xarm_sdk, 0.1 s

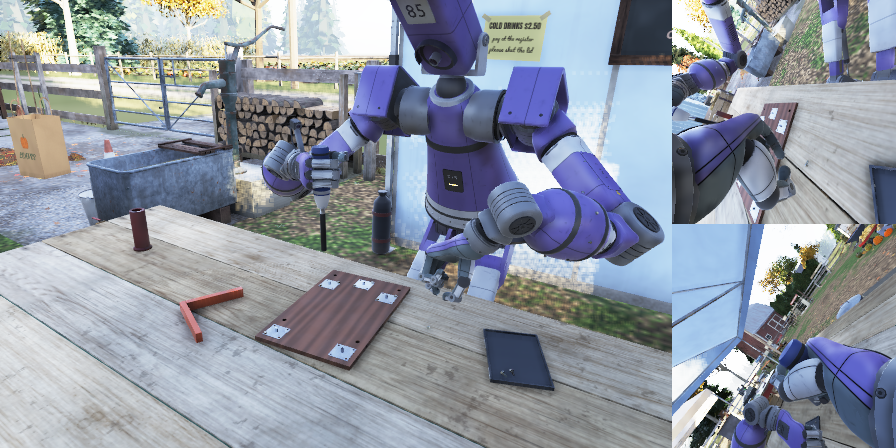R 473 -33 295, -28 96 4, 96 28 1, 0, tips 35 64 102, 20 38 68, 5 37 68, -9 33 62. L 465 152 69, 35 -10 -93, 42 91 6, 5, tips 18 -33 106, 18 -61 107, 7 -43 74, -10 -40 66. Base. Camera 1186 430 498, -77 -54 -35, -58 82 0
right.set_servo_cartesian([473.0, -33.0, 295.0, 8.1, -87.4, -81.8])
right.set_gripper_position(0)
right.move_thumb(35.0, 64.2, 102.3)
right.move_index(19.9, 37.7, 68.1)
right.move_middle(5.1, 36.7, 67.7)
right.move_ring(-9.3, 33.4, 62.0)
left.set_servo_cartesian([465.4, 151.9, 69.2, 176.4, 20.9, 154.0])
left.set_gripper_position(40)
left.move_thumb(17.6, -32.8, 106.2)
left.move_index(18.0, -61.4, 107.5)
left.move_middle(6.6, -43.5, 74.0)
left.move_ring(-10.1, -40.2, 65.7)
base.move(0.0, 0.0, 0.0)

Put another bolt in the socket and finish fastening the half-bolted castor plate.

right.set_servo_cartesian([472.9, -32.8, 295.7, 10.8, -87.7, -84.4])
right.move_thumb(33.2, 66.8, 100.8)
right.move_index(20.3, 44.7, 57.1)
right.move_middle(5.0, 43.6, 58.6)
right.move_ring(-10.1, 43.4, 53.1)
left.set_servo_cartesian([464.9, 145.8, 61.4, 178.3, 11.8, 167.6])
left.set_gripper_position(38)
left.move_thumb(17.1, -32.6, 106.6)
left.move_index(18.0, -61.3, 107.9)
left.move_middle(6.6, -43.8, 73.2)
left.move_ring(-10.1, -40.2, 65.8)
